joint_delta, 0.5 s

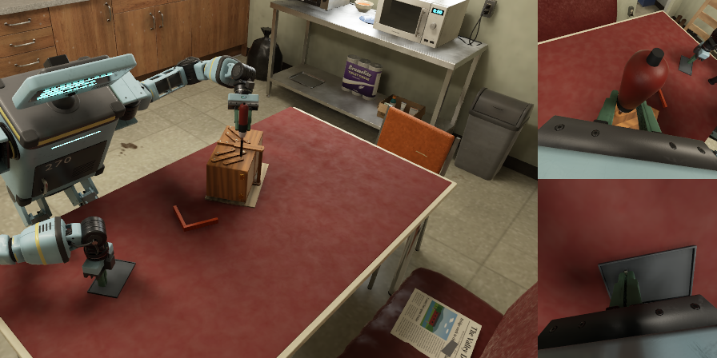R joints 96 34 -76 100 70 -94 29, 505 -150 15, 0 0 -100, -57 82 -1, 2. L joints 91 100 -43 100 128 -69 -40, 459 491 316, 53 -50 -68, -68 -73 0, 33. Torso joints 359. Base. Camera 1482 -586 1174, -51 63 -59, 73 68 8

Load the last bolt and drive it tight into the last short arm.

R514511513529509501457498 L497500495503500508498490
